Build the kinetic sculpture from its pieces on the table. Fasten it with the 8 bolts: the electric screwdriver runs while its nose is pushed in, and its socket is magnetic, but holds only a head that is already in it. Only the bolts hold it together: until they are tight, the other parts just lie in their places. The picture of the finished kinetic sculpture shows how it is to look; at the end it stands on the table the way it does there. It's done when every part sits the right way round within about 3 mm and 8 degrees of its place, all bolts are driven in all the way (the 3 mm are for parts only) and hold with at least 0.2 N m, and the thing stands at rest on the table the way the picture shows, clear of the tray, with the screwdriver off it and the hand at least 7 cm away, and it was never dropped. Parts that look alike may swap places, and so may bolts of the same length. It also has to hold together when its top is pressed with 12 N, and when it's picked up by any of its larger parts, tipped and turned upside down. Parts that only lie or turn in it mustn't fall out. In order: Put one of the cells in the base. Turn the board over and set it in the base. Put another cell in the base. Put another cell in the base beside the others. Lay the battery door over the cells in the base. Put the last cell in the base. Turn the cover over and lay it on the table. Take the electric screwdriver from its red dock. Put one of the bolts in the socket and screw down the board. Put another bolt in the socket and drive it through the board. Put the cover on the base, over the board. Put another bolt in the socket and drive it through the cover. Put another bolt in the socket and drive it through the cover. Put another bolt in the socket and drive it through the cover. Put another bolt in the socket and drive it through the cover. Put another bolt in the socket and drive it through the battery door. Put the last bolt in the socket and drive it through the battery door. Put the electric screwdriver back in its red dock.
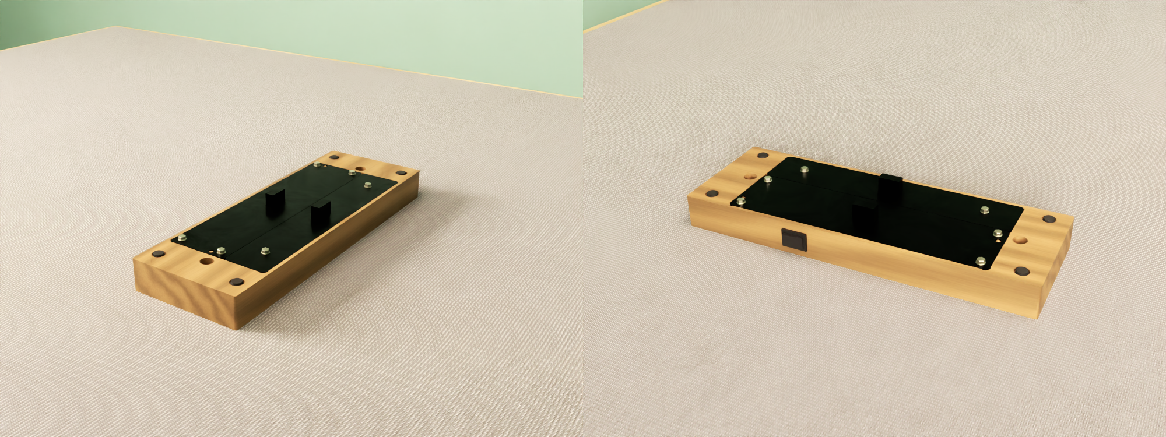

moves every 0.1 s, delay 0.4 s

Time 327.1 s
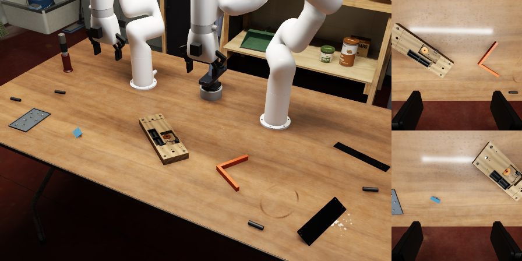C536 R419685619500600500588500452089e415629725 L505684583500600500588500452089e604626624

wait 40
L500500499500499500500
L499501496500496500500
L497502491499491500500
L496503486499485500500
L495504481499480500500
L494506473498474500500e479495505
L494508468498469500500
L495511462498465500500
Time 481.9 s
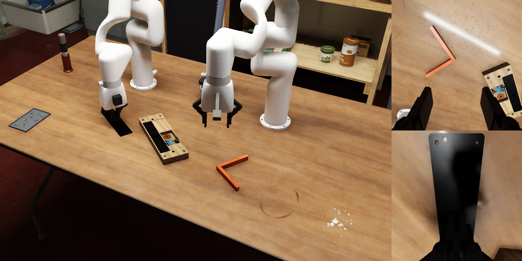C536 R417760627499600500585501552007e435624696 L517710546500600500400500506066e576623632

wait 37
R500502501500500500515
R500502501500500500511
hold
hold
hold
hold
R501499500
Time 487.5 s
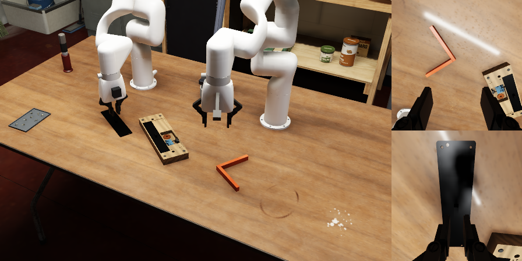C536 R417751627499600500585501552018e441623704 L517710546500600500400500506066e575623632

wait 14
R500498500
R499493500
R499487499500500501500e500500513
R499482498e495500518
R499479499e491500521
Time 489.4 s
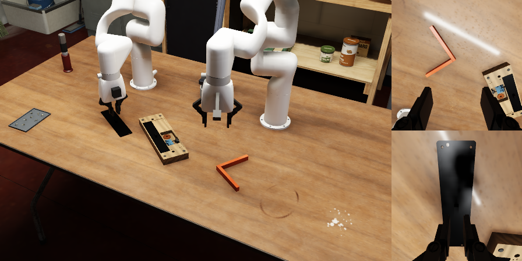C536 R417751627499600500585501552018e441623704 L517710546500600500400500506066e576623632

R500480500e489501520
R501485501500500499500e489501516
R501491501
hold
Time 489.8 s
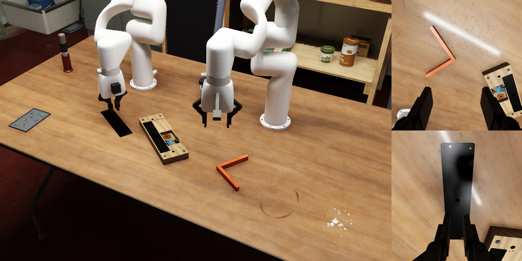C536 R416745627498600500585502552018e441623709 L517710546500600500400500506066e575623632

hold
hold
hold
hold
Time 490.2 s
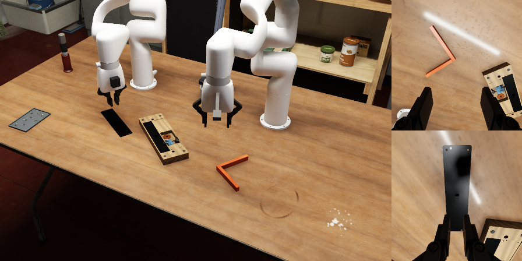C536 R417739627499600499585501552018e438623716 L517710546500600500400500506066e576623632

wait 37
R500499500
R500493500
R500484501500500500540e498502513
R498469503500501500540
R496457508500503499540
R491452516500507500540
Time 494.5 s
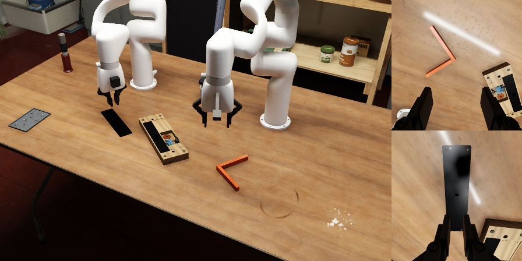C536 R417739627499600500585501552018e438623716 L517710546500600500400500506066e576623632

R488457527501510500500
R483465538501512500500
R479474546501513499500e516523544
R476487550501513499500
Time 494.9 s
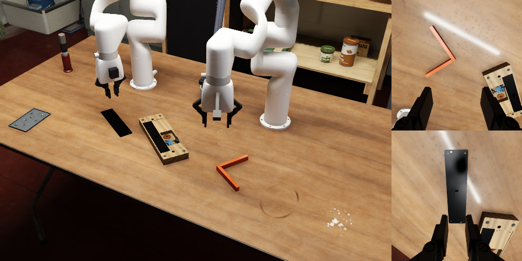C536 R416727629499600499586501550029e438625726 L517710546500600500400500506066e575623632

R474495552501513500500
R474503554501513500500
R474505553500513500500e530530524
R475507551496513503500
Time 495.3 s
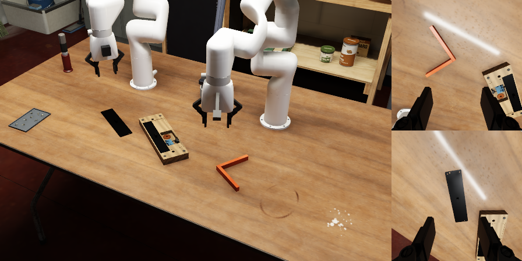C536 R410712644499600499593501536060e444633744 L517710546500600500400500506066e575623632

R476509548490512506500
R478509544486512508500
R479507542484512509500e560576504
R479507541483511510500
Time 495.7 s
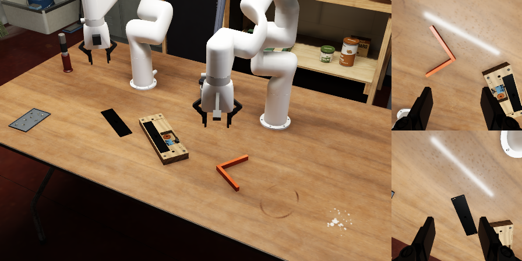C536 R399712666499600498598501518060e456646757 L517710546500600500400500506066e575623632

R478508541482510509500
R477508541482510508500e544550465
R476507541482510507500
R477507541481510507500e523523471
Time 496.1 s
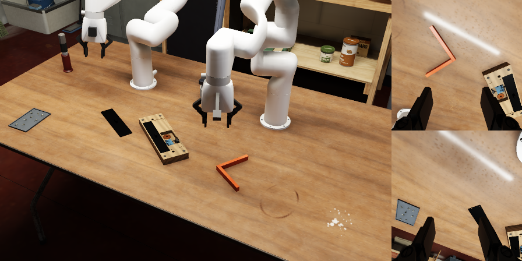C536 R390715685488597480599512499060e479672764 L517710546500600500400500506066e575623632

R478506541481510506500
R479506543480510506500e508515488
R480506545480509505500
R481506544480508505500e496516504
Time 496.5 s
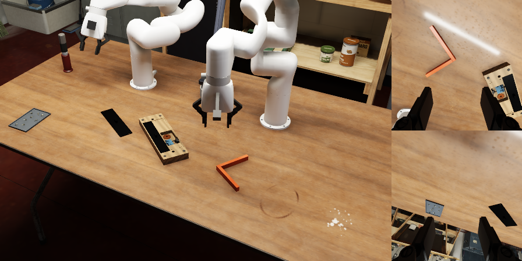C536 R380718702473586457596520481060e497693751 L517710546500600500400500506066e576623632

R480507544479508504500
R479508542478507503500e487520515
R478508543478506503500e483516519
R477508541479504503500e480508522
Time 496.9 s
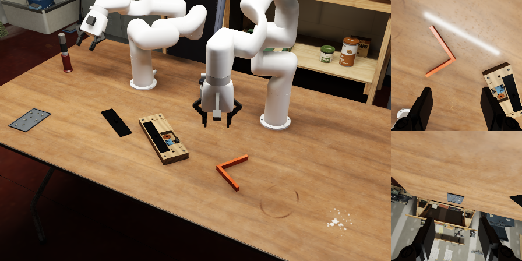C536 R372721720460568438591520463060e501700747 L517710546500600500400500506066e576623632

R474507541479504503500e476505525
R471509536484503503500e472503527
R469512530490502502500
R475511514495501501500
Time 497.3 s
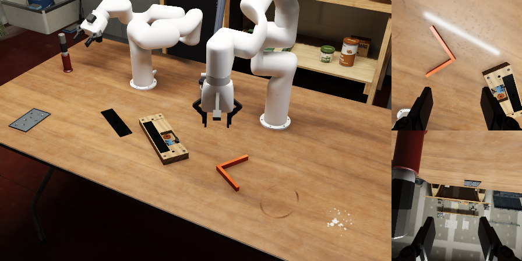C536 R363724738451544425586510450060e495707753 L517710546500600500400500506066e576623632

R485507497
R493502492
hold
hold
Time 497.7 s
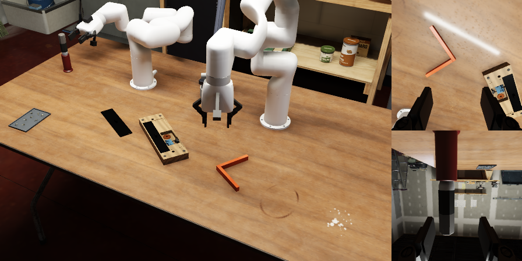C536 R351728753446523419584501445060e484709764 L517710546500600500400500506066e576623632

hold
hold
hold
hold
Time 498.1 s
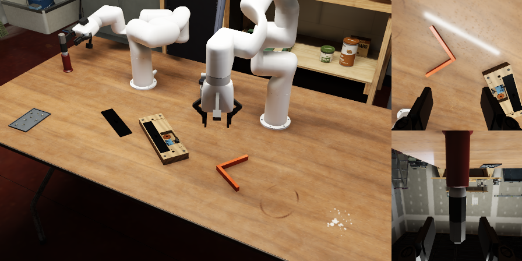C536 R347730753446521418583500445060e481710766 L517710546500600500400500506066e576623632

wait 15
R499501497
R497501493
R494502488
R490503484e495505502
R489505481
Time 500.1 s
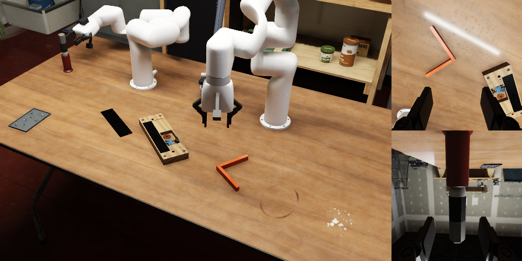C536 R347730752446521419583500445060e481710766 L517710546500600500400500506066e576623632

R489505482
R491504485
R493504488
R495502491
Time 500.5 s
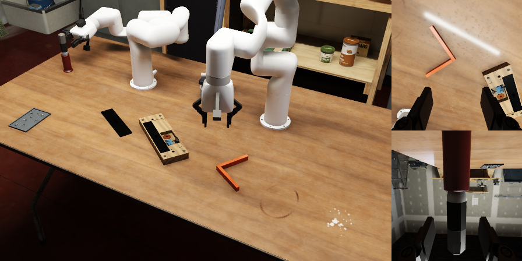C536 R344731747446521418583500445060e480711767 L517710546500600500400500506066e576623632

hold
hold
R500500501499500500500
R500500500499500500460
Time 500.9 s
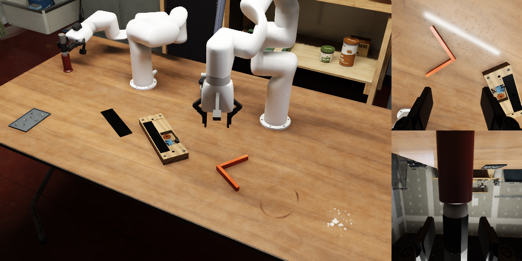C536 R340733741446521418583500445060e478711768 L517710546500600500400500506066e576623632

R500500500500500500460
R500500500500500500460
hold
R500500500500500500460
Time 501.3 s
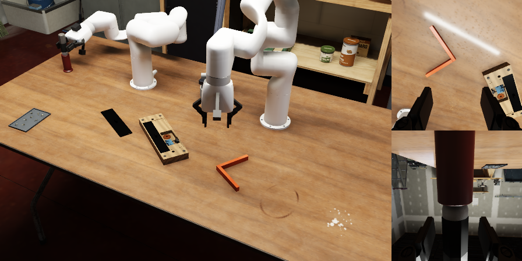C536 R340733740446521418583500445060e477711768 L517710546500600500400500506066e576623632

R500500500500500500460
R500500500500500500467
hold
hold
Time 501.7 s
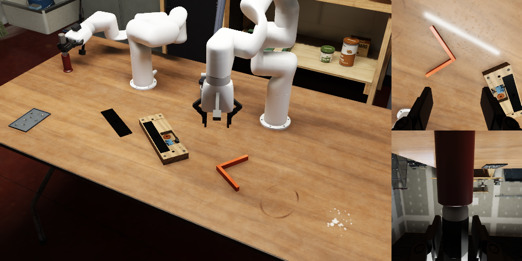C536 R340733740446521418583500445038e477711768 L517710546500600500400500506066e576623632

hold
R501497499
R500491499
R500479499e501496500
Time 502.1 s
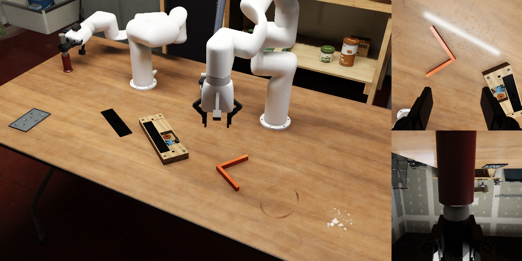C536 R340733741446521419583500445030e477712769 L517710546500600500400500506066e576623632

R499464500
R499457502
R499454502e499490502
R500462501
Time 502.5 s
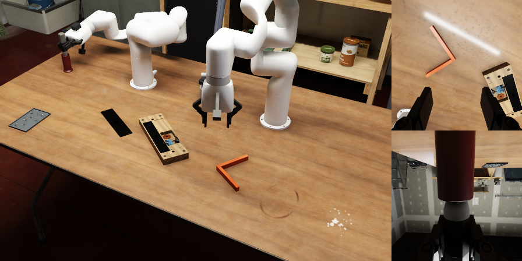C536 R340730740446521418583500445030e477711769 L517710546500600500400500506066e576623632

R500473500
R500484500
R500494500
hold
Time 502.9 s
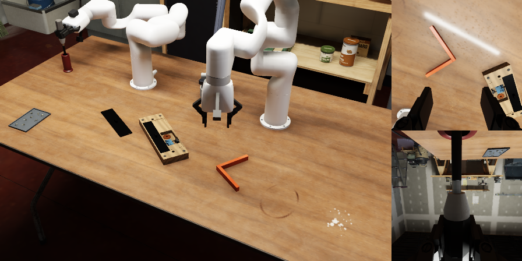C536 R339713741446521419583500445030e477707769 L517710546500600500400500506066e576623632

hold
hold
hold
hold
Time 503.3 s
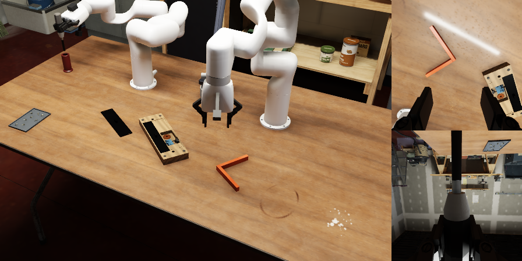C536 R339707741446521418583500445030e477705770 L517710546500600500400500506066e576623632

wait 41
R500499498
R501495493
R502493485
R503495470502499500500e503499498
R505500456503497500500
R506504447504494499500
R506508445505493498500e493489505
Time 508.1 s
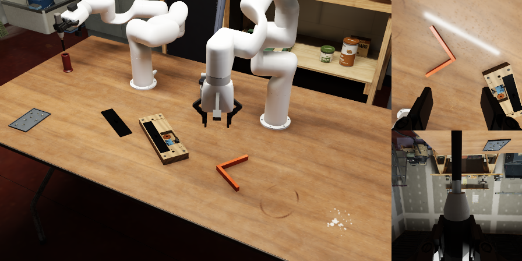C536 R340707740446521418584500445030e477705770 L517710546500600500400500506066e576623632

R507511444505491498500
R507513445505491499500
R507513446505490499500e476487512
R507511444505489498500
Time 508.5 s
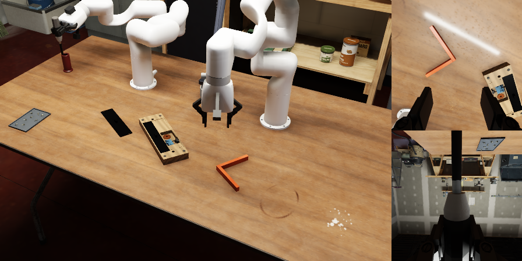C536 R341706723450524417586501449030e477702770 L517710546500600500400500506066e575623632

R508508443505489498500e463485514
R508507443504490499500
R509510443504490499500e454486510
R510512446503490499500 L499499501
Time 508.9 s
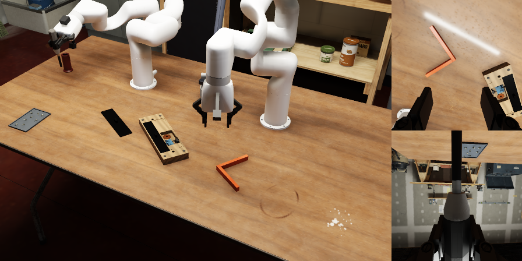C536 R343712700462532413592503461030e470697774 L517710546500600500400500506066e576623632

R513511447502489499500 L497494503e497501506
R519509445502489499500 L491488507500502500494
R523506449501490499500 L478483515500506500500
R528503452500489499500e458492494 L467483523500510500500
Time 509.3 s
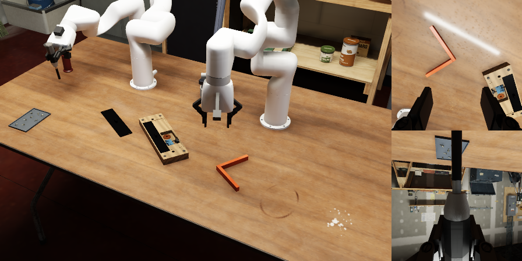C536 R347716676478539410597502477030e452690780 L517710546500600500400500506066e576623632

R532501457500489499500 L458481528500514500500
R537498459500489499500e466496491 L456483530500517500500
R539495463499489499500 L457484530500518500500
R542494466498489499500 L456485530500518500500
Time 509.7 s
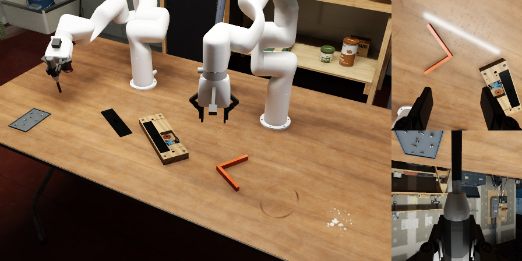C536 R354720653493541409600501493030e431685780 L513706549500600500400500509064e575624634

R548493470497489498500 L455486531500519500500
R549492474497489499500 L454488533501519500500
R550491475497489499500e476503489 L454488533501518500500
R552491475497489499500 L454489533500518500500
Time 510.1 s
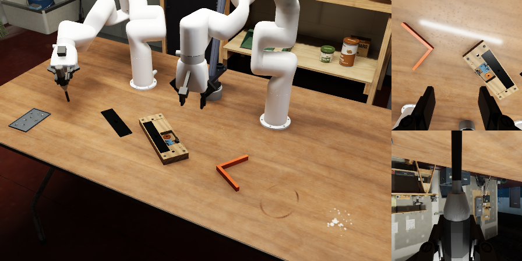C536 R368720635509541409600499509030e416683777 L495698562500600500405500532060e574624633

R552492477496489498500 L454490532500519500500
R550493478495490498500 L456490529500518500500
R552492477494490498500 L456491528500518500500
R553491477494491498500 L455490530500517501500
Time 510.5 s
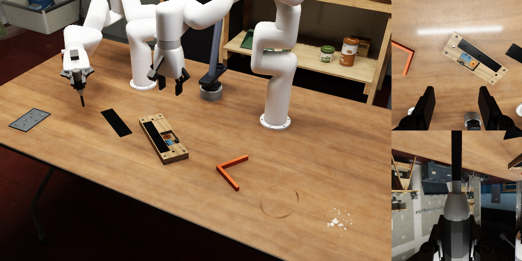C536 R389717623524537410597498525030e405682772 L476693575500600500417500556060e571624624

R553491478494491498500 L457495530500514500500
R551493480494492499500 L463501525500509500500
R550497480495494499500 L475509518500505500500
R545502481497497499500e473477429 L489511507
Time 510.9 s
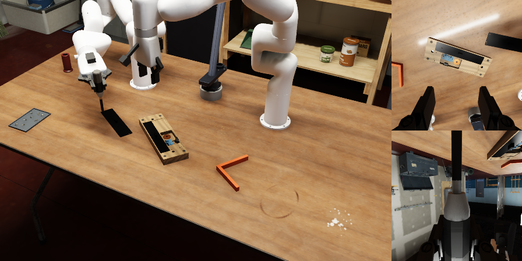C536 R411713613539531413591498540030e391681763 L457688588500600500435500576060e562628609

R532506486 L497508500
R518507491499500500500
hold
R501501499
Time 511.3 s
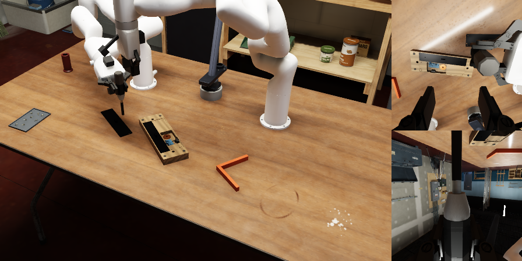C536 R433711603550523416586500551030e375676741 L442688600500600500448500585060e548636603

hold
hold
hold
R500500500
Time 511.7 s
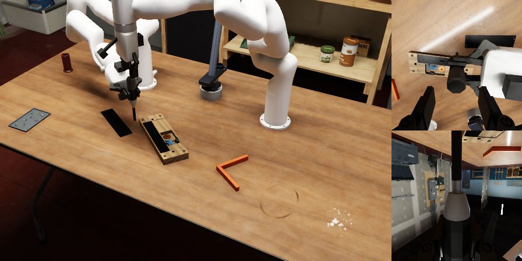C536 R442713599551521416585500552030e370671723 L441690600500600500448500585060e547636603

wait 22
L500502500
L500508500
L500515500500501500500
L500522500e501502493
L499524499
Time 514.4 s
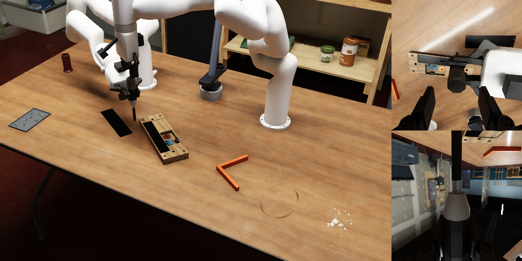C536 R442713599551522417585500552030e370671723 L441690600500600500448500585060e547636603

L500523499501500500500
L499514499
L500508499
hold
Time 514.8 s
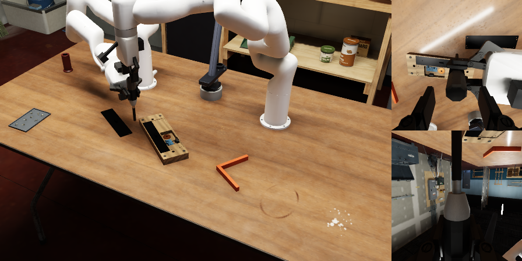C536 R442713599551522417585500552030e370671723 L441696600500600500449500586060e548637602

hold
L500500500500500500460
L500500500500500500460
L500500500500500500460
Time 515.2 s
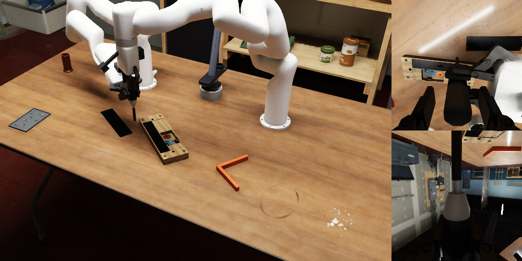C536 R442713599551522417585500552030e370671723 L441703599500600501448499586060e548637600

L500500500500500500460
L500500500500500500460
L500500500500500500460
L500500500
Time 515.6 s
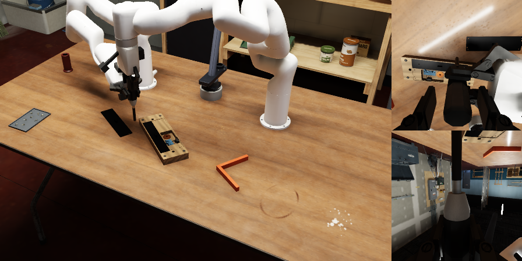C536 R442713599551522417585500552030e370671723 L441703599500600501449499586053e548637600

hold
hold
hold
hold
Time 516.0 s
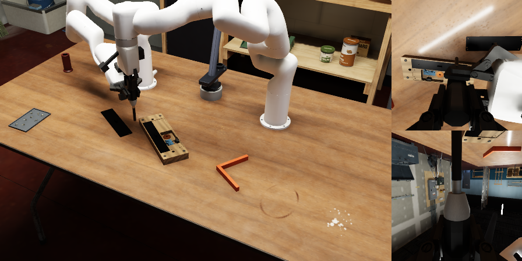C536 R442713599551522417585500552030e370671723 L441703599500600501449499586030e548637600

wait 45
R500500500500500500525
hold
hold
hold
R500500501
hold
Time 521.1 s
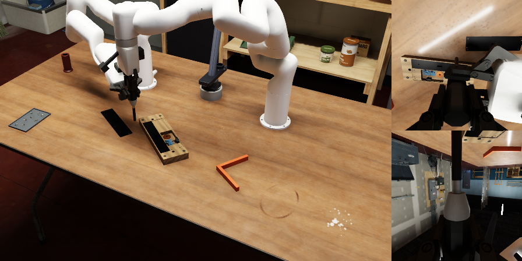C536 R442713599551522417585500552030e370671723 L441703599500600501449499586030e548637600

hold
R497499505
R492497511
R482494523
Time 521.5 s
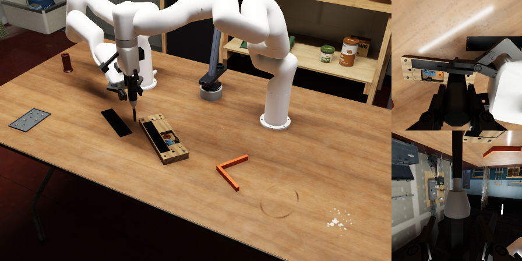C536 R442713599551522417585500552056e370671723 L441703599500600501448499586030e548637600

R473492531500499501460
R460499519499498506460
R452507500498496513460e516533535 L500499500
R452512487496493522460
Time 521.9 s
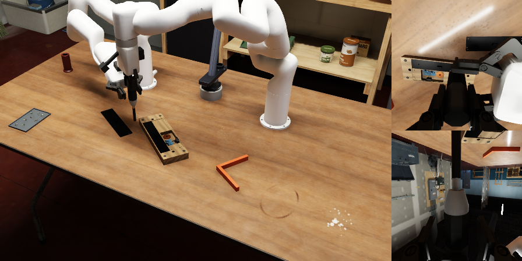C536 R440713601551522416586500552055e371672729 L441703599500600501449499586030e548637600

R457513483495491530500 L500499501
R460512481495488533500
R463512481496487533500
R462512480496486532500e486499478
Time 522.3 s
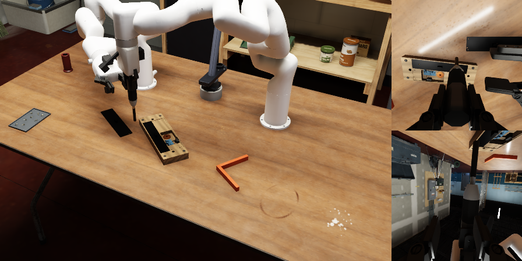C536 R425712608550525417584509554042e381684754 L441703599500600501448499586030e548637600

R465512480496484531500
R462511480496483531500
R464510483497482530500
R461511485497481529500
